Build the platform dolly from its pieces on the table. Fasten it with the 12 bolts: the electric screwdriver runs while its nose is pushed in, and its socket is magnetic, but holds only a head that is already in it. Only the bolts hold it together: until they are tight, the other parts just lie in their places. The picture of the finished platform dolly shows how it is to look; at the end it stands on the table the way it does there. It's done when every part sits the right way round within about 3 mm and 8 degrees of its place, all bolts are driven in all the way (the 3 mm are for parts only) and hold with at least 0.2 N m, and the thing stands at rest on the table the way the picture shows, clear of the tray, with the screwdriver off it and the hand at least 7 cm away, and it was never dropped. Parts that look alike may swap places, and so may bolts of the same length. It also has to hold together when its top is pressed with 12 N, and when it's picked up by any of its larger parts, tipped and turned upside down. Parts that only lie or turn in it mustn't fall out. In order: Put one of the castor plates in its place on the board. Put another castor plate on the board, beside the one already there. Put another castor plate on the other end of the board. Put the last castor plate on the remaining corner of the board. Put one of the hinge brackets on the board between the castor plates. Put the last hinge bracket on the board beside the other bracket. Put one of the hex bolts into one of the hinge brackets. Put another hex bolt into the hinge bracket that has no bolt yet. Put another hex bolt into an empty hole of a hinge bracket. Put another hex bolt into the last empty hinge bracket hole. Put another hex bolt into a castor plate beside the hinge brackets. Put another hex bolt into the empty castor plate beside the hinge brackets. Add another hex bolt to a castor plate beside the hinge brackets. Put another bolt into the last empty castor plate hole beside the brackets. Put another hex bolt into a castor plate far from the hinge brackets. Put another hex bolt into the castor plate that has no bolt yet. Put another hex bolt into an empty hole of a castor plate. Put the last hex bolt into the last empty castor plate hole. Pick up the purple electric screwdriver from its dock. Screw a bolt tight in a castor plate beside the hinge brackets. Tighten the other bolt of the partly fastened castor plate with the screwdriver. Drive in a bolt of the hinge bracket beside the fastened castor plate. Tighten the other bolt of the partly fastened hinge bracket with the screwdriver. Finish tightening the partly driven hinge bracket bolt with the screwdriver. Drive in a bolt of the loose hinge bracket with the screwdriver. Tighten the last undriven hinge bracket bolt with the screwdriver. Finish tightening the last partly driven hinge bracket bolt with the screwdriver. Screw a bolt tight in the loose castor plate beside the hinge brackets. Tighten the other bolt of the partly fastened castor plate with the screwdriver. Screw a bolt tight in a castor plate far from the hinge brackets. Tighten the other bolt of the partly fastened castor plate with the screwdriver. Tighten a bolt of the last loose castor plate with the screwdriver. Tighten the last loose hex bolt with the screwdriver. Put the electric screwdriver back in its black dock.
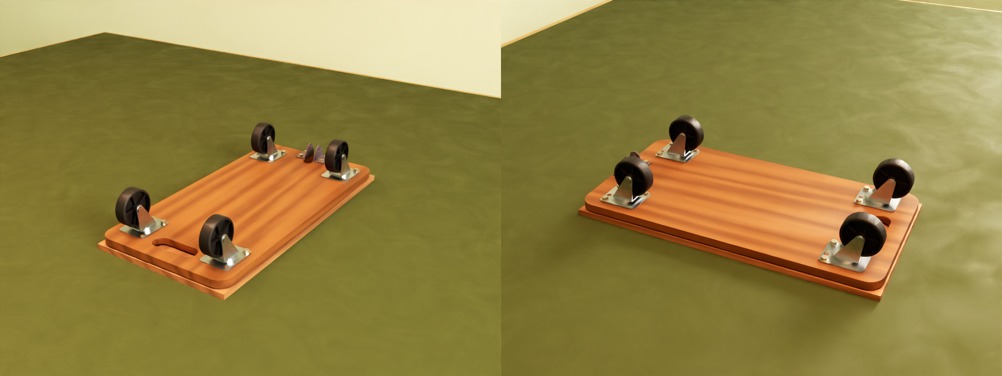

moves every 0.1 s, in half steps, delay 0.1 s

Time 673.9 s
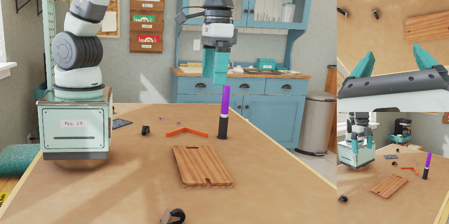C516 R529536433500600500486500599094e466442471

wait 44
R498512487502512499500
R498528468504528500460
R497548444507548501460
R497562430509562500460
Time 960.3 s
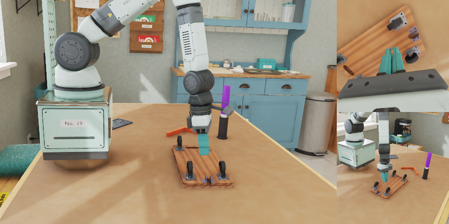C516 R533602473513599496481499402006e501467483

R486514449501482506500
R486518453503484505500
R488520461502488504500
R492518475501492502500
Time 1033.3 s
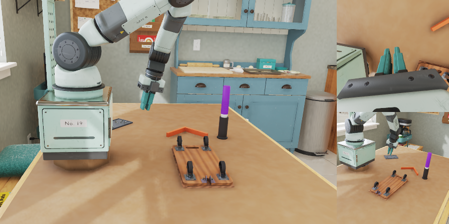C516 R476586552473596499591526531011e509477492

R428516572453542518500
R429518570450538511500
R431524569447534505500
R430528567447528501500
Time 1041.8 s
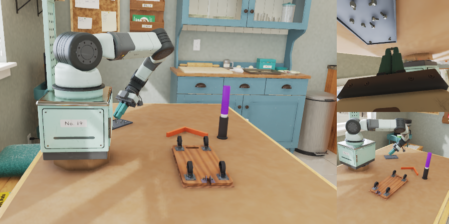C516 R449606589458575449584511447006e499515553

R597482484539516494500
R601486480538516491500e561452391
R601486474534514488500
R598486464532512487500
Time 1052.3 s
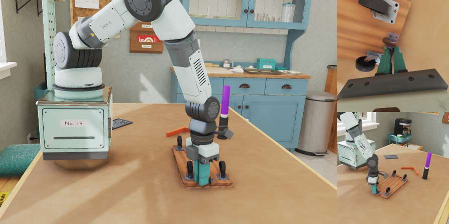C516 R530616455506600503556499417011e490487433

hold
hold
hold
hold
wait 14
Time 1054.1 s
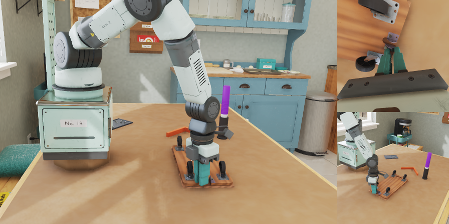C516 R530616455506600503556499417011e490487433

hold
hold
hold
hold
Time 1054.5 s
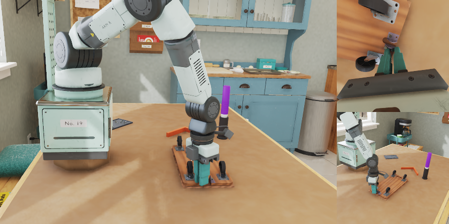C516 R530616455506600503556499417011e490487433

hold
hold
hold
hold
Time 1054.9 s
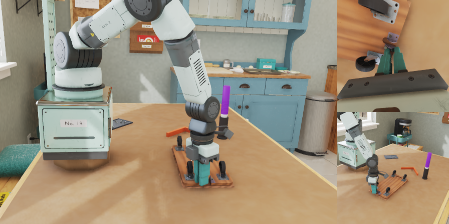C516 R530616455506600503556499417011e490487433

hold
hold
hold
hold
hold
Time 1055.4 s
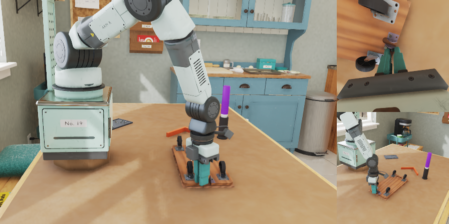C516 R530616455506600503556499417011e490487433

hold
hold
R500496500
R497488499
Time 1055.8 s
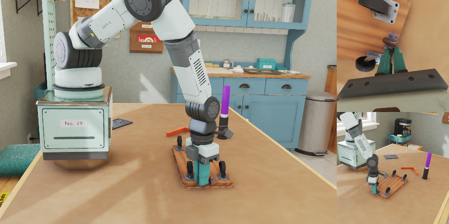C516 R530616455506600503556499417011e490487433

R497474499
R497458504500496500500
R504446518500484496500
R513444545498464492500
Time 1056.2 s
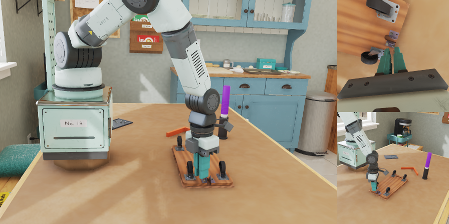C516 R530606458508600504562498422011e486481433

R523450571497448488500
R529460593498436486500
R525474603497430484500
R520482606497430484500
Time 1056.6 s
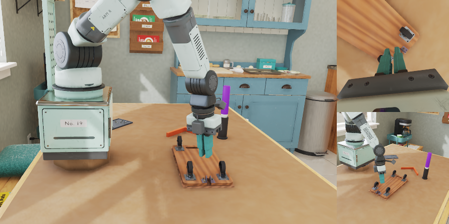C516 R535599477516598507591488459011e489475441

R516484612496428482500e531492545
R513484609496428482500
R507486607496430482500
R501486608496432482500e527500542
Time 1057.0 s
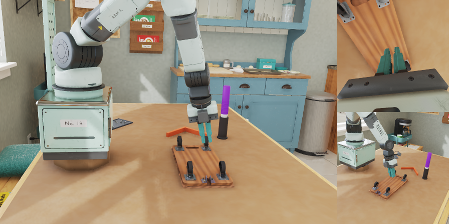C516 R537596498523596513597476504011e495473452

R494490612495432480500
R485496612497432479500e530516534
R479500612497430479500
R478500611496432478500e533526535
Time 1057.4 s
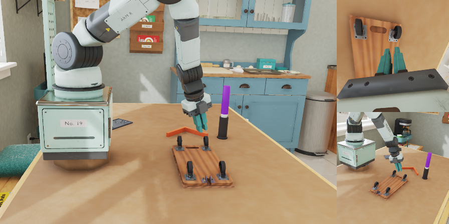C516 R535594521528593523578464551011e502476460

R472498613498430477500
R466498605498434477500
R460500601498434477500e528526544
R452500599497434475500
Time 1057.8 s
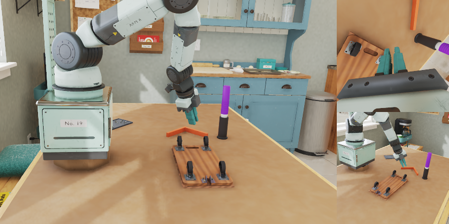C516 R527594545529589535537455582011e508481470

R444498596499434474500
R437496595500434473500e522522554
R432498595500436473500
R432500590502438472500e519528562
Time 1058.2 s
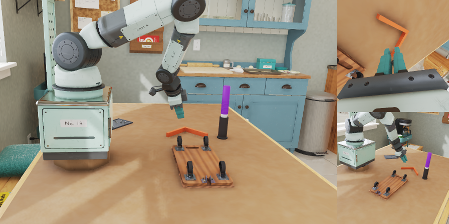C516 R515594565526584548486454588011e513485482

R424504587502436472500
R420506583504438471500
R416508578504440471500e512534572
R410508572506440471500
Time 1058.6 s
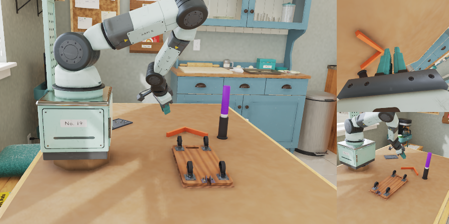C516 R495595585517577562435462565011e516491498

R406510567508440470500
R408514562509442469500
R403516558509442469500
R403516547510446471500e490538576
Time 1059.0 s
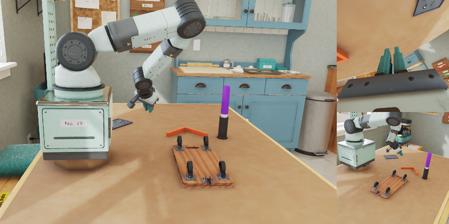C516 R478598596507571570409475533011e515498515

R399520540512446470500
R402528536513448472500
R415534532513454476500
R433538523511466481500
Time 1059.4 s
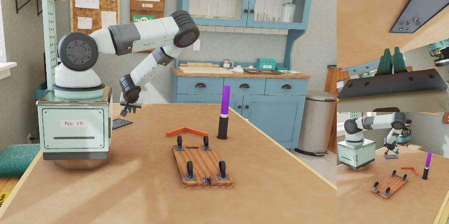C516 R455605605491563577400496492011e512508531

R459530511507480488500
R481516502502490495500
hold
R500500500500500500500
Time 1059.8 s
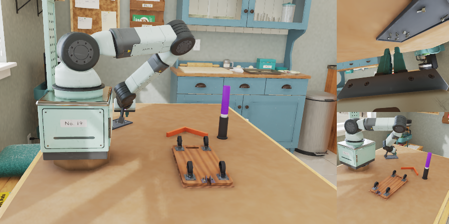C516 R452608605489562578401500485011e510513536

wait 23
R501510502e503514496
R499520503
R499528503
R499532503
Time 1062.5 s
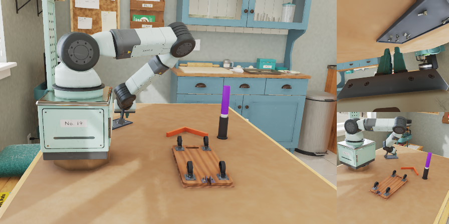C516 R452611606489562578401500485011e511517536

R499526503
R499516503
R498510501
hold
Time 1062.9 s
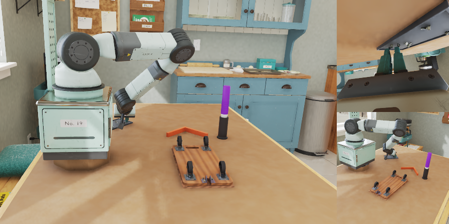C516 R451615606489562578401500485011e510521537

R500504500
R500504500
hold
R500502500
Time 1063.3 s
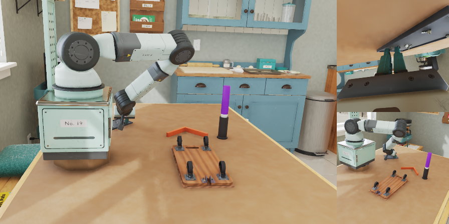C516 R451616606489562578401500485011e510522537

R500502500500500500489
hold
hold
hold
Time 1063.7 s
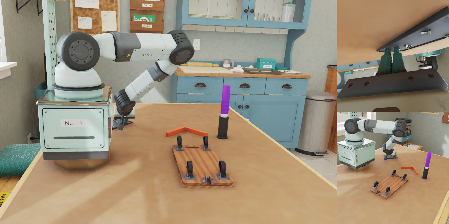C516 R451616606489562578401500485006e510522537

hold
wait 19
R500498500
R504484498
R511464499498502501500
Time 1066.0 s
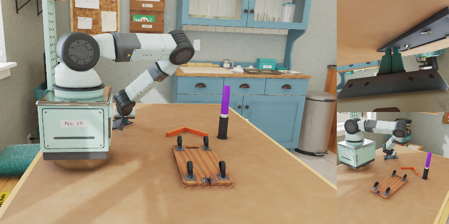C516 R451615606489562578401500485006e510520537

R533446495494510501500
R556434491492516502500e504412467
R579442480488522503500
R593452473487528504500
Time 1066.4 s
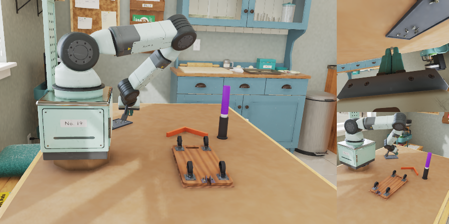C516 R465602603498567574400498499006e511503530

R599462466485530505500
R603468460485532505500e495426443
R598478455486532507500
R595484452486532507500
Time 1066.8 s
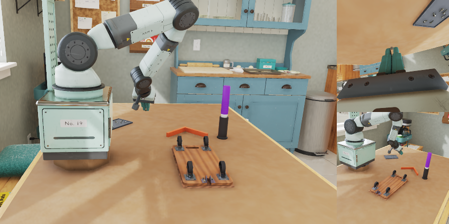C516 R486596594511575565403494523006e510488518

R595488443486532507500
R595490434486532509500
R591492432486532509500
R588494433486532509500
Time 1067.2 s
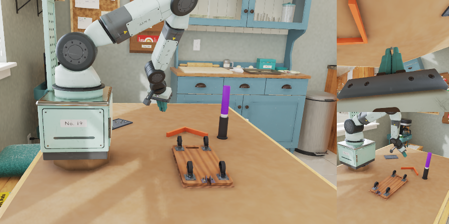C516 R506594581520582554411492546006e507477509

R583494429486534509500
R578494422487534511500
R576496414487534511500
R573498412488532512500
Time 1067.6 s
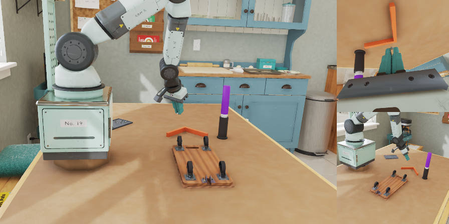C516 R521593566525587542424490564006e503469503

R570496411488532512500
R569494404488534512500
R561496402490534511500
R553498399491534513500
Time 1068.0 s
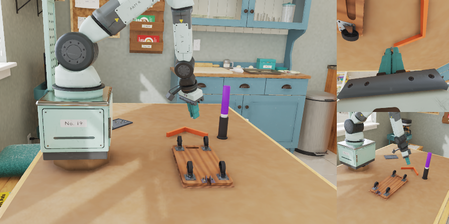C516 R535592546525592529443490582006e498464501

R544498397491532513500
R538498399491532513500
R534504395491534513500
R528510396492534515500e504506513
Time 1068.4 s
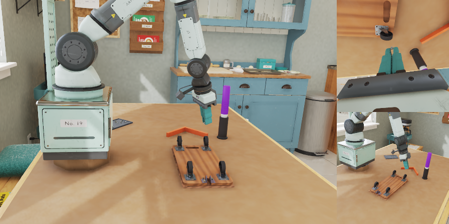C516 R544592521520597516469491594006e497462502

R522512394494534514500
R518510394494532514500
R512510390494532514500
R508512392494532514500e520522495
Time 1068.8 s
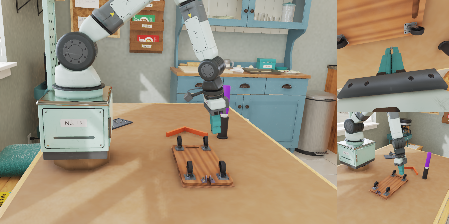C516 R548594502514599509490492599006e499465501

R505516386494534514500
R501520386496534515500
R494522392498532514500
R487526395498532514500
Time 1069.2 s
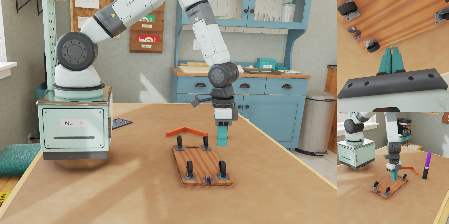C516 R548598478504600504515495599006e505471496

R482534402498530514500
R482540407497528512500
R484544426498522510500
R488540452499514507500e524542480
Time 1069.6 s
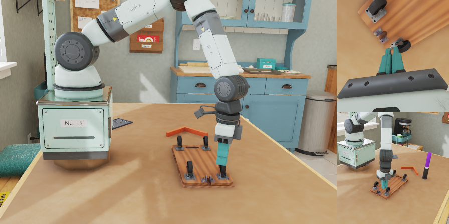C516 R544607458495600503536499593006e511480487

R492526475
R498508492498502501500
hold
R501500502500500500500
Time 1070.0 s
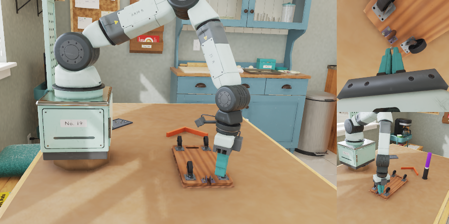C516 R543609456494600502537500593006e512483487

hold
R500500500
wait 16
R498504501
R496512500
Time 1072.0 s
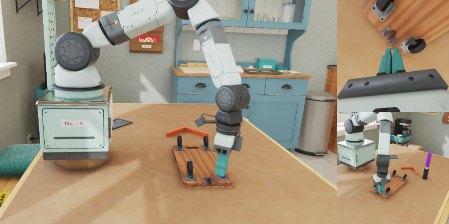C516 R543609456494600503537500593006e512484487

R493520499
R491522500
R494518501
R496514500
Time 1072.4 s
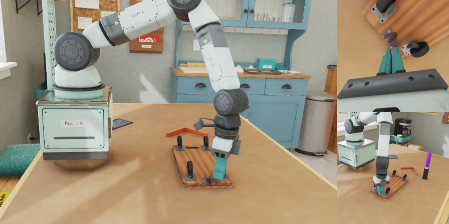C516 R542613456494600503537500593006e514486485

R500510500
R500506500
R500504500
hold
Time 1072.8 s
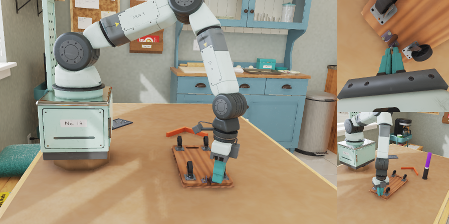C516 R542614456494600503537500593006e514487485

R499502503
hold
R498502501
hold
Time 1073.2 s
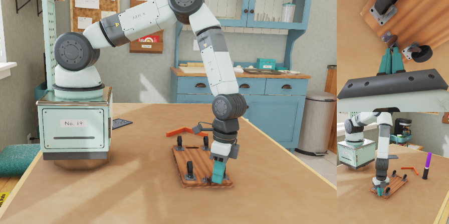C516 R542615456494600503537500593006e514487485

R499500498
hold
hold
R502502499
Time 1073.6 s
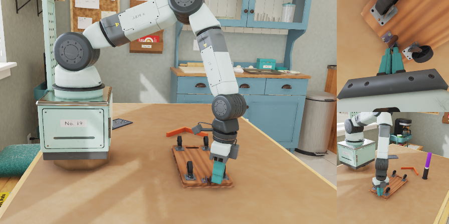C516 R542615456494600503537500593006e514487485

hold
R500502500
hold
hold
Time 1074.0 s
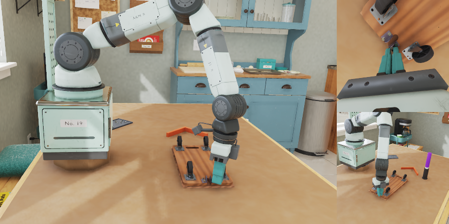C516 R542615456494600503537500593006e514487484

hold
hold
hold
hold
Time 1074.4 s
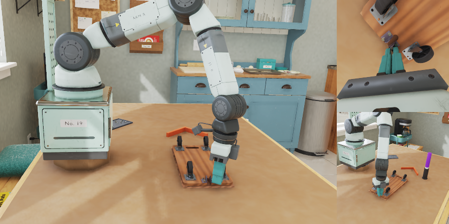C516 R542615456494600503537500593006e514487484

hold
R501500502
R501502502500500500514
R501502502500500500505
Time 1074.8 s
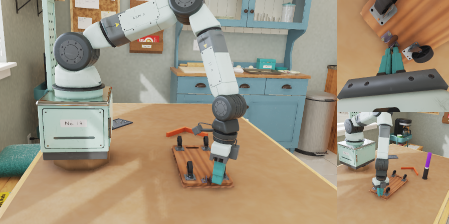C516 R542615456494600503537500593006e514487485

hold
hold
hold
hold
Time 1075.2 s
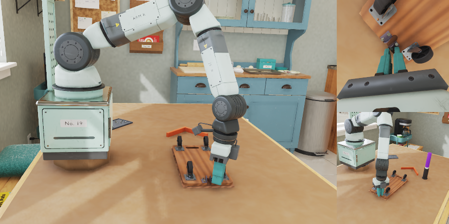C516 R542616456494600503537500593011e514488485

hold
hold
hold
hold
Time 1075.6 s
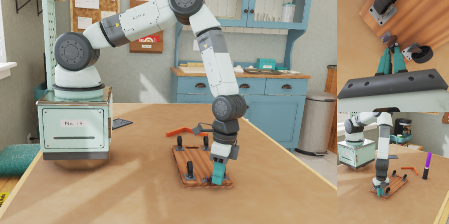C516 R542616456494600503537500593011e514488485

hold
hold
hold
hold
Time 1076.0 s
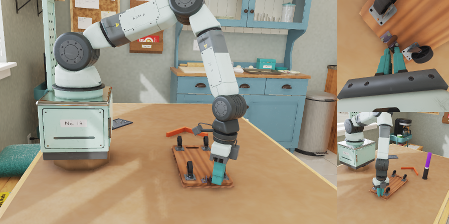C516 R542616456494600503537500593011e514488485

hold
hold
hold
hold
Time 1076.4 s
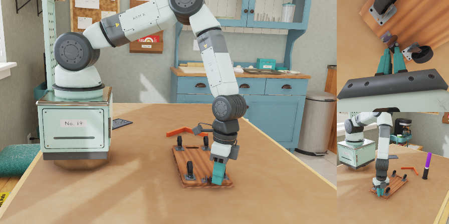C516 R542616456494600503537500593011e514488485

hold
hold
hold
hold
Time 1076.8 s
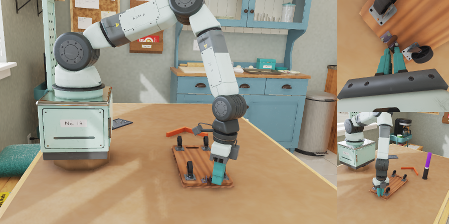C516 R542616456494600503537500593011e514488485

hold
hold
hold
hold
